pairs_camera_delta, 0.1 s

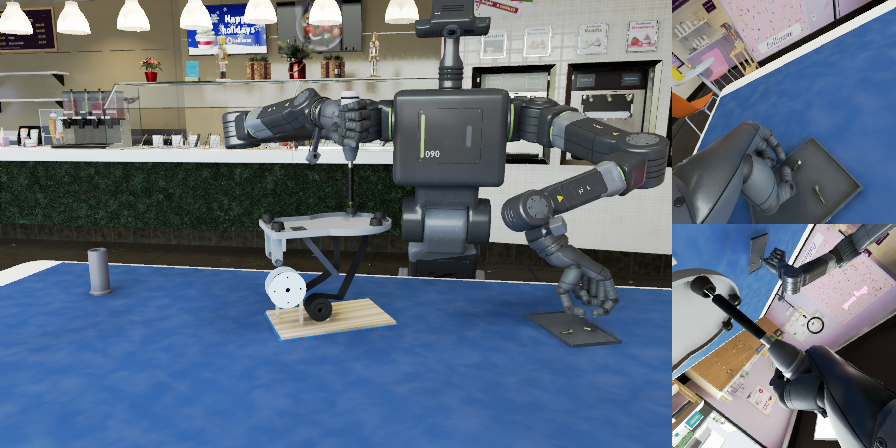R 17 -169 979, -16 27 -95, 98 15 -12, 0, tips 36 63 103, 20 35 71, 5 34 71, -9 30 66, -21 28 66. L 455 171 965, 0 100 0, -100 0 2, 2, tips 18 -34 107, 18 -60 108, 6 -43 74, -10 -40 66, -22 -40 59. Base. Camera 381, -1 -98 -20

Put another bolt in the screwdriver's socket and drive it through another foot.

R: position x=+0 y=+2 z=+0 rotation rx=+0.4 ry=+0.0 rz=-0.1 thumb thumb_x=-1 thumb_y=+2 thumb_z=-1 index index_x=+1 index_y=+10 index_z=-17 middle middle_x=-1 middle_y=+9 middle_z=-14 ring ring_x=-2 ring_y=+14 ring_z=-11 little little_x=-1 little_y=+13 little_z=-20 | L: position x=+0 y=+0 z=+0 grip=+1 thumb thumb_x=+0 thumb_y=+1 thumb_z=+0 index index_x=+0 index_y=+0 index_z=+0 middle middle_x=+0 middle_y=+0 middle_z=+0 ring ring_x=+0 ring_y=+0 ring_z=+0 little little_x=+0 little_y=+0 little_z=+0 | base forward=+0 left=+0 turn_left=+0.0
